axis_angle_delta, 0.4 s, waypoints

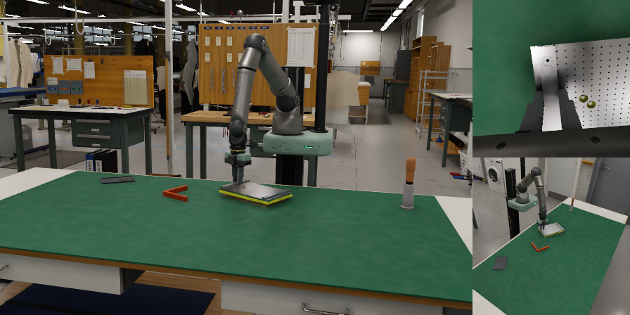R 432 -152 50, 0 1 -100, 47 88 1, 19. Base. Camera 2297 287 532, -95 -23 -20, -24 97 1

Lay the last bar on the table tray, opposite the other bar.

position: 0.0 0.0 -0.3; rotation: -0.49 0.86 -0.15 0.1; gripper: 1.2
